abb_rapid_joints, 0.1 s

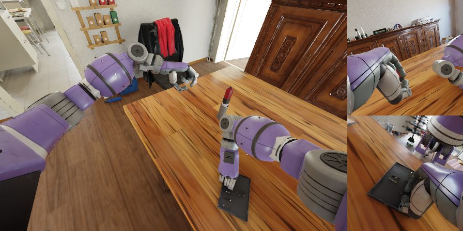R joints 94 1 -107 44 106 -103 -137, 426 -68 2, -9 -21 -97, -99 -10 11, 1, tips 18 35 107, 18 59 108, 6 44 74, -10 41 65. L joints 73 49 -35 82 111 -60 -32, 580 187 248, 1 -56 -83, -67 61 -42, 2, tips 18 -34 106, 18 -59 108, 6 -43 74, -10 -40 66. Torso joints 431. Base. Head 28 46. Camera 157 37 555, 62 32 -71, 46 -89 0
T_ROB_R: MoveAbsJ [94.1,0.9,-106.9,44.2,106.1,-103.1,-137.3], vmax, fine, tool0;
T_ROB_R: g_MoveTo 1.2;
T_ROB_R: Set_thumb [17.5,35.2,106.5];
T_ROB_R: Set_index [18.2,59.0,107.6];
T_ROB_R: Set_middle [6.0,43.7,74.2];
T_ROB_R: Set_ring [-10.0,40.7,65.4];
T_ROB_L: MoveAbsJ [72.9,49.4,-34.6,81.8,110.8,-60.3,-31.9], vmax, fine, tool0;
T_ROB_L: g_MoveTo 1.8;
T_ROB_L: Set_thumb [17.8,-34.5,106.1];
T_ROB_L: Set_index [18.2,-59.1,108.1];
T_ROB_L: Set_middle [6.2,-43.4,74.3];
T_ROB_L: Set_ring [-9.9,-40.4,65.9];
Set_torso [430.9];
Set_base [0.0,0.0,0.0];
Set_head [27.5,45.7];

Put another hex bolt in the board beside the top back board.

T_ROB_R: MoveAbsJ [93.6,0.0,-107.0,42.2,106.2,-103.5,-138.4], vmax, fine, tool0;
T_ROB_R: g_MoveTo 0.0;
T_ROB_R: Set_thumb [17.2,38.2,106.5];
T_ROB_R: Set_index [19.2,54.1,107.6];
T_ROB_R: Set_middle [6.0,43.8,73.7];
T_ROB_R: Set_ring [-9.9,40.7,65.5];
T_ROB_L: MoveAbsJ [73.0,49.4,-34.6,81.8,110.8,-60.3,-31.8], vmax, fine, tool0;
T_ROB_L: g_MoveTo 1.9;
T_ROB_L: Set_middle [6.1,-43.4,73.8];
T_ROB_L: Set_ring [-9.9,-40.4,66.0];
Set_base [0.0,-0.2,0.0];
